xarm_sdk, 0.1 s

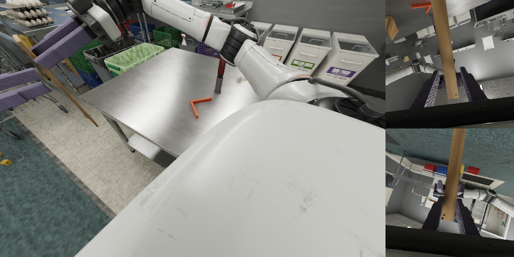R 569 -66 383, 13 93 -34, -98 7 -17, 30. L 581 -23 339, -7 -100 0, 98 -6 17, 50. Base. Head -49 51. Camera 121 -57 504, 41 -48 -78, -75 -66 0
right.set_servo_cartesian([569.1, -66.4, 382.5, -152.8, 67.6, -68.6])
right.set_gripper_position(199)
left.set_servo_cartesian([581.2, -23.3, 338.7, 88.3, 80.2, -5.5])
left.set_gripper_position(333)
base.move(0.0, 0.0, 0.0)
head.move(-48.9, 50.9)

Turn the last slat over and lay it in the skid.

right.set_servo_cartesian([567.3, -78.0, 383.4, -152.8, 67.7, -69.6])
right.set_gripper_position(132)
left.set_servo_cartesian([579.6, -35.2, 339.7, 88.2, 80.2, -6.6])
base.move(0.1, 0.0, -5.0)
